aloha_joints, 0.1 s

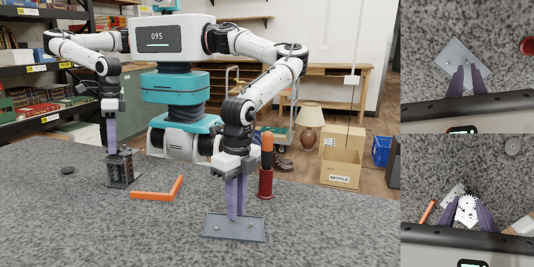R joints 91 11 -104 94 -95 79 132, 433 -7 120, 7 -4 -100, -74 -67 -3, 44. L joints 66 61 -83 76 82 -74 -95, 489 441 37, 0 0 -100, -94 35 -1, 19. Torso joints 384. Base. Camera 1063 647 451, -84 -44 -32, -45 89 -3
[1.155, 1.059, -1.448, 1.328, 1.430, -1.284, -1.651, 0.15, 1.584, 0.199, -1.807, 1.646, -1.655, 1.370, 2.304, 0.34, 0.384, 0.000, 0.000, 0.000]

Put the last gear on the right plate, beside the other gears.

[1.155, 1.059, -1.448, 1.328, 1.429, -1.284, -1.651, 0.15, 1.575, 0.204, -1.799, 1.627, -1.639, 1.366, 2.278, 0.24, 0.384, 0.000, 0.000, 0.000]
